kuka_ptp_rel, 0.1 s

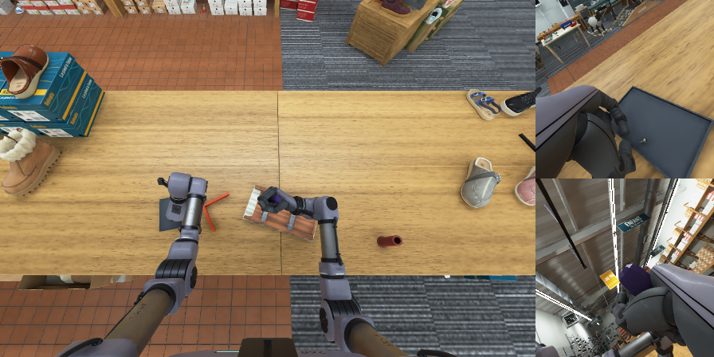R joints -2 -5 93 110 -87 -18, 343 34 1054, -52 83 18, 79 39 48, 0, tips 35 64 102, 21 39 66, 5 38 66, -11 34 62, -26 31 59. L joints 15 4 63 -15 -103 166, 396 394 784, 19 16 -97, 95 -29 13, 0, tips 16 -36 109, 22 -57 110, 5 -44 74, -11 -40 66, -27 -38 60. Torso joints 558. Base. Head 0 69. Camera 216 0 1645, 36 0 -93, 0 -100 0

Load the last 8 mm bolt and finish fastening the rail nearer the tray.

L: PTP_REL {A1 0.14, A2 0.05, A3 -0.29, A4 0.04, A5 0.16, A6 0.01}
L: GRIP(0.4)
